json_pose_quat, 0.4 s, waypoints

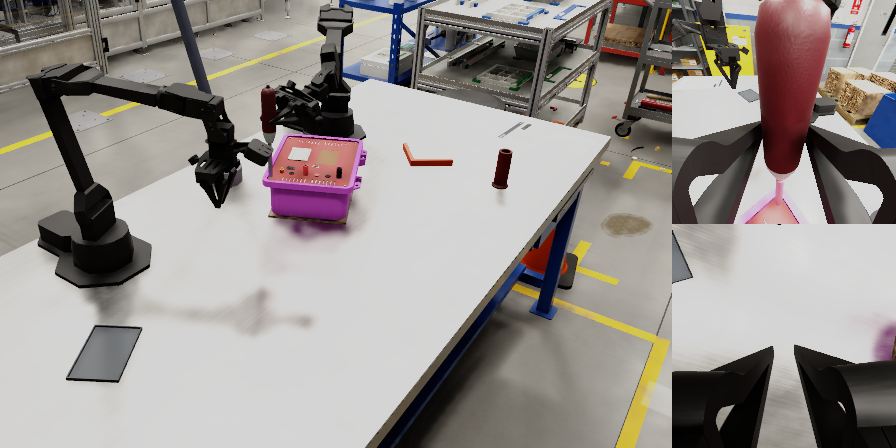R 333 -360 202, 1 0 -100, -38 92 0, 18. L 237 -81 269, -21 -93 -31, -97 22 0, 34. Camera 1162 -1195 852, -47 72 -52, 83 56 3
{"right": {"position": [0.333, -0.360, 0.202], "rotation": [0.007, -0.194, 0.981, 0.000], "gripper": 0.018}, "left": {"position": [0.237, -0.081, 0.269], "rotation": [0.461, 0.505, -0.632, 0.365], "gripper": 0.034}}

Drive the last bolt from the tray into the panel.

{"right": {"rotation": [0.006, -0.193, 0.981, 0.000]}, "left": {"position": [0.236, -0.081, 0.267], "rotation": [0.461, 0.504, -0.633, 0.365], "gripper": 0.024}}
